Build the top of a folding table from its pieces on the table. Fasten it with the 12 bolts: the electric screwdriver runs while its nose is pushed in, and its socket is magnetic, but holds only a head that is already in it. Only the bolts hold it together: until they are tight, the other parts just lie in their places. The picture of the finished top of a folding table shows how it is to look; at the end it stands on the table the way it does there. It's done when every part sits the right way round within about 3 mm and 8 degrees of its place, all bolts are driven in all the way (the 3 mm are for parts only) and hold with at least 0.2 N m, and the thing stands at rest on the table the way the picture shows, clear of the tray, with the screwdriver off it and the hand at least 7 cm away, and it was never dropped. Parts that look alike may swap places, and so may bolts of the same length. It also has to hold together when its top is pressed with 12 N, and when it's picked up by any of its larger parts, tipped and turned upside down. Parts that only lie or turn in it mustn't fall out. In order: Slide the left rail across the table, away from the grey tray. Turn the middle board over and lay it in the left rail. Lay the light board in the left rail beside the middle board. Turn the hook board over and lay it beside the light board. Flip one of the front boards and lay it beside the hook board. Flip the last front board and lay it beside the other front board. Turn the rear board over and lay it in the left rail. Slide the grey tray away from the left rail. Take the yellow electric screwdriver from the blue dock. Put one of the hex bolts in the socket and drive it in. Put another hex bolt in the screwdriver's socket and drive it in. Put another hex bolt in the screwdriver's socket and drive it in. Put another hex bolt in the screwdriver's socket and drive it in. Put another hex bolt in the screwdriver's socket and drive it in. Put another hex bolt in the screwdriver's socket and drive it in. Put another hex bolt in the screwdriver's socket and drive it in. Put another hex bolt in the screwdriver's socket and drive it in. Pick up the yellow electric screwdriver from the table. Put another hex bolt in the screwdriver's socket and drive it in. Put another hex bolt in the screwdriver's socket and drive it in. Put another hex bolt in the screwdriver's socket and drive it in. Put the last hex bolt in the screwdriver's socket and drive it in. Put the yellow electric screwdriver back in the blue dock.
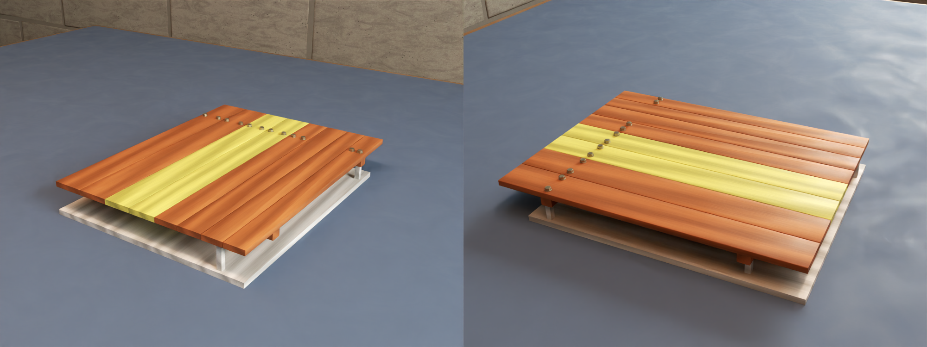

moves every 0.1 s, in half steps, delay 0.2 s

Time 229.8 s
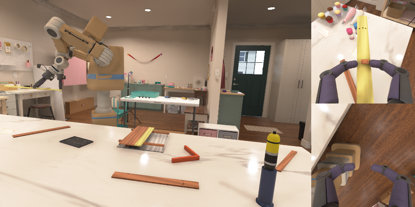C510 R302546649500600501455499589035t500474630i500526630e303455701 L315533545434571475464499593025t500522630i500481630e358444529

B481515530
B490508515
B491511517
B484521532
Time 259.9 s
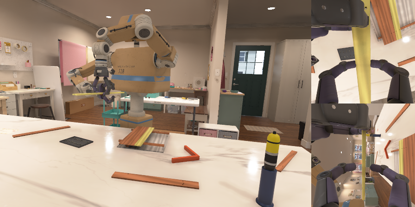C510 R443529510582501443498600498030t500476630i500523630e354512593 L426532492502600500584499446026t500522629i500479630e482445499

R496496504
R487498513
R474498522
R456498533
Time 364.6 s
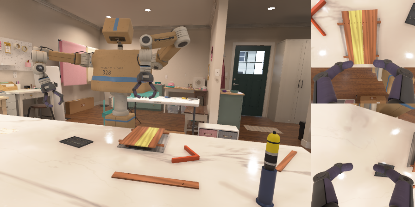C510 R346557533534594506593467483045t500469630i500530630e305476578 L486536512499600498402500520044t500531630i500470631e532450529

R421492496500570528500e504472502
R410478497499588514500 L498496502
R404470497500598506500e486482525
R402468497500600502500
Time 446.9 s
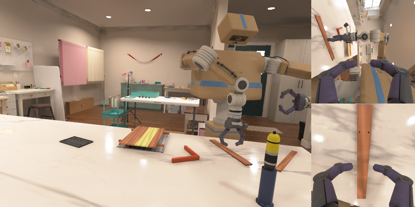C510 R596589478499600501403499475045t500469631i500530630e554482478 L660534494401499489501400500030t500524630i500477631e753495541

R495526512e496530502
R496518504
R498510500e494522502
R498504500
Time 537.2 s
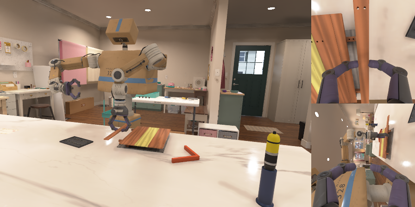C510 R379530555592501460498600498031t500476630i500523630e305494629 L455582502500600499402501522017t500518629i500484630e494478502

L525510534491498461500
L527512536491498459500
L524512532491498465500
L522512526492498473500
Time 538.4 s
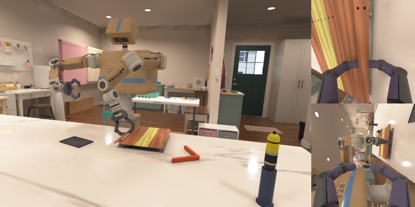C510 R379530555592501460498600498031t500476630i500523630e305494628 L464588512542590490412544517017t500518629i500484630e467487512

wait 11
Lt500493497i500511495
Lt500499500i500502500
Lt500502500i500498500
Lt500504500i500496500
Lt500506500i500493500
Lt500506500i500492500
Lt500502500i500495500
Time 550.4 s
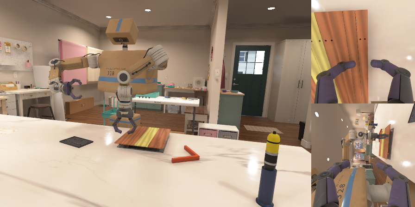C510 R379530555592501460498600498079t500453646i500548647e305494629 L461584500499600500402499520032t500525630i500476630e501479502

hold
hold
hold
hold
hold
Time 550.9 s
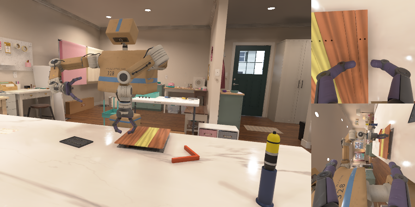C510 R379530555592501460498600498126t500426646i500574647e305494629 L461584500499600500402499520032t500525630i500476630e501479502

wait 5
Rt500503500i500496500 L502496502
R500500500506500500500t500505500i500495500 L502488502
R498502500516502499500t500505500 L502476502
R492504499532502496500t500504500i500496500 L508456505
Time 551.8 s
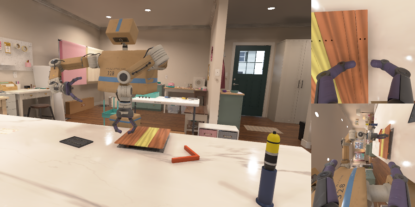C510 R379530555592501460498600498126t500427646i500572647e305494629 L461583500499600500402499520032t500525630i500476630e501479502

R486508495546502493500t500504500i500496500 L515436509
R481512491558504492500i500496500 L527420514
R477516492568508491500t500503500i500497500 L535408517
R475516492573510490500t500502500i500497500 L544404523
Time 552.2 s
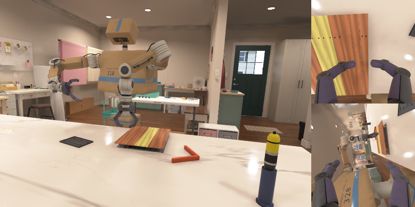C510 R376532553591508460503597524116t500434646i500566647e305493629 L463573501499600499402499520032t500525630i500476630e504474502

R475516492573512490500t500503500i500497500 L548408524e556438522
R475514490574516492500t500503500i500497500 L546420521
R477516490572518493500t500503500i500497500 L537434517
R477516490570522493500t500503500i500497500 L525458512
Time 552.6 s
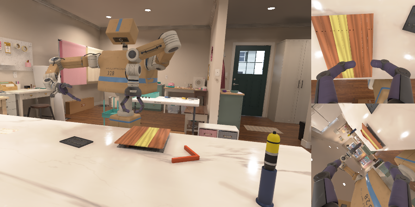C510 R370536550589522461513570570109t500437646i500562647e304490630 L472554505498600499402498520032t500525630i500476630e516461506

R475514490570524493500t500501500i500497500 L512476505
R475514490570526493500t500497500i500497500e500482480 L506488504
R475516490570530493500i500497500
R477516490566532493500i500497500 L502498502
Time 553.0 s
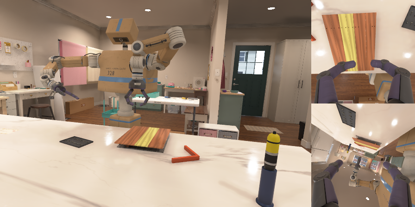C510 R364540546584538462530525592102t500440646i500559647e304487628 L476546507499600499402499520032t500525630i500476630e523455509

R475516490566534495500i500497500
R477516492564536495500i500497500
R475516492562540495500i500496500
R477516490560544496500
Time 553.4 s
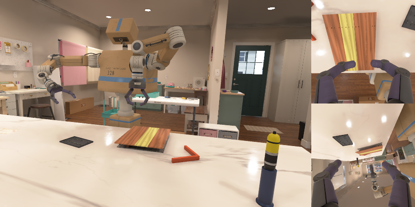C510 R358546542578552465552478583102t500437646i500556647e304485624 L476546507499600500402499520032t500525630i500476630e523455509

R477516490558544498500i500496500
R477516490558546498500i500496500e506486467
R475516490556550498500i500496500 Le498500500
R475516492554552500500i500496500
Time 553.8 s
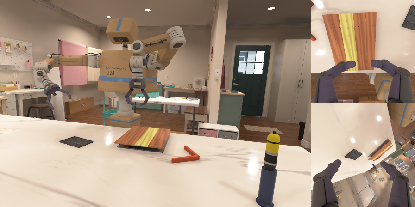C510 R351551540569565467572447545099t500437646i500552647e305483620 L476546507499600500402499520032t500525630i500476630e523455509

R477514490552554500500i500496500
R477520492548556500500i500496500
R475518490546558501500i500496500
R475516490546560503500i500496500
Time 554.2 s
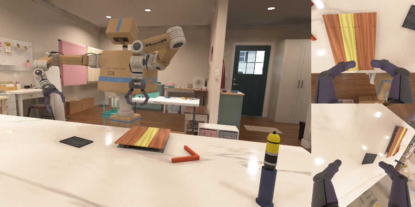C510 R345556538558576471579438498095t500437646i500548647e306480614 L476546507499600500402499520032t500525630i500476630e523454509

R477516490544560503500i500496500
R477518490540560503500i500496500
R477518492538564505500i500495500
R477518492535566505500i500495500
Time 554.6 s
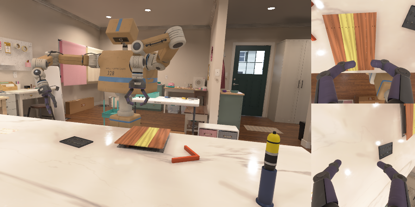C510 R338561537544586476563451440090t500436646i500543647e308481607 L476546507499600500402499520032t500525630i500476630e523454509

R477518490533568508500i500495500
R477518490531566508500i500495500
R477518490529568508500i500495500
R475518490527570508500i500495500
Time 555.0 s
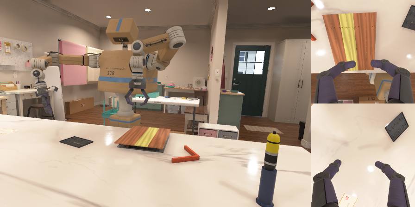C510 R333566536532593480532470410085t500436646i500538647e311482600 L476546507499600500402499520032t500525630i500476630e523454509

R475518492525570510500i500495500
R477516492521568510500i500494500e527504458
R479516492519564513500i500494500 Le498502500
R483512493515552511500i500494500e525508464
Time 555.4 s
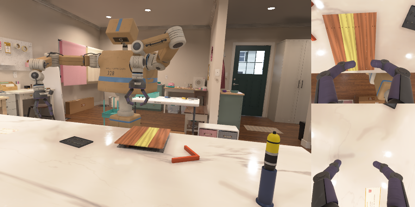C510 R327570535516598489477493403079t500436646i500532647e315484593 L476546507499600500402499520032t500525630i500476630e523454509

R488510497511540507500i500494500
R492500497504524506500i500494500
R498502502502512504500i500494500
R500500502500504502500i500494500
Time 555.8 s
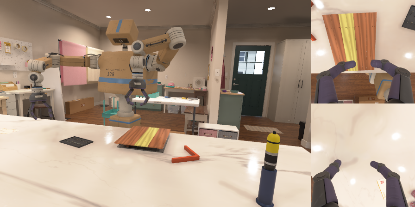C510 R324573533507600494444499417072t500436646i500525647e319485586 L476546507499600500402499520032t500525630i500476630e524455510

Ri500494500
R502496502500500500500i500494500
Ri500494500
Ri500494500
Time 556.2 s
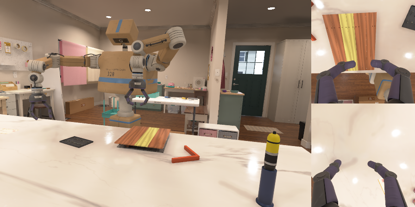C510 R324573533506600494442499419065t500436646i500518647e320486585 L476546507499600500402499520032t500525630i500476630e523455510

Rt500502500i500496499
Rt500516500i500492496 B500502501
Rt500525500i500481491 B499512507
Rt500532497i500472484 B498526515
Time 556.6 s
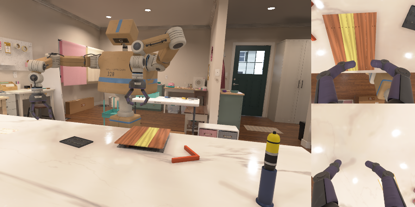C510 R324573533506600495442499419058t500438646i500512647e320486585 L476546507499600500402499520032t500525630i500476630e523455510

Rt500527496i500473484 B497540522
Rt500522495i500483490 B496550528
Rt500516495i500494498 B495557532
Rt500513496i500498501 B494557533
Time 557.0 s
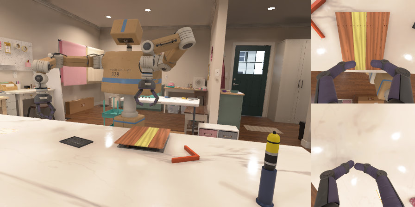C510 R340573523506600495446499416000t500473644i500485632e331486577 L493546505499600500401499515032t500525630i500476630e537455510

Rt500513496 B495554531
Ri500497499 B496545526
Rt500513496 B497533519
R494500504t500513495 B498518510
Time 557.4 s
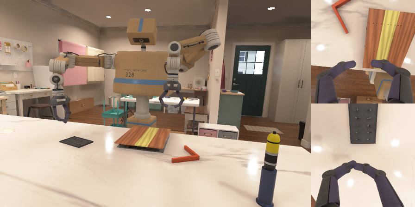C510 R371573507506600496454499411000t500475644i500485633e357486560 L526546503499600499400499506032t500525630i500476630e568455512

hold
Rt500513495
Ri500495498
hold
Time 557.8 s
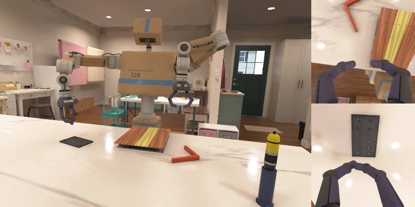C510 R380573503506600496456499410000t500476644i500486634e367486554 L534546503499600499400499503032t500525630i500476630e580455513

hold
hold
hold
hold
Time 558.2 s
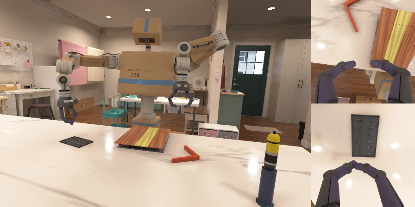C510 R380573503507600496456499410000t500476644i500486634e367486554 L534546503499600500400499503032t500525630i500476630e580455513

hold
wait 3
Ri500494496
hold
hold
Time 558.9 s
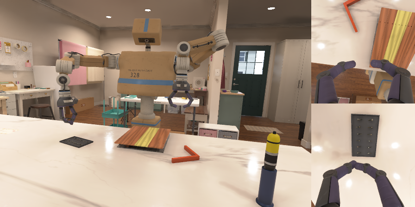C510 R379573503507600496456499410000t500477644i500487635e367486554 L534546503499600499400499503032t500525630i500476630e580455513

hold
Ri500494497
hold
hold
Ri500494496
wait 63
R502502502
R502510502
R504524498
R508538495
R508546493
R508548495
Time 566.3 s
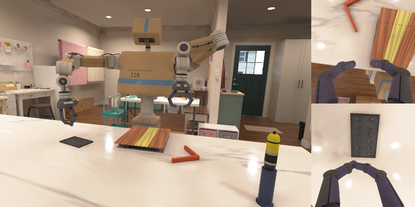C510 R380576503507600496456499410000t500477644i500487635e368488553 L534546503499600499400499503032t500525630i500476630e580455513

R504544498
R502534500
R502526502
R500518502
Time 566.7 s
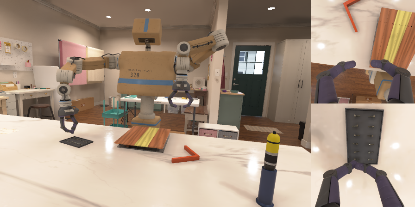C510 R381586501507600496456500410000t500477644i500487635e372494550 L534546503499600499400499503032t500525630i500476630e580455513

R500510502
R500504502
hold
hold
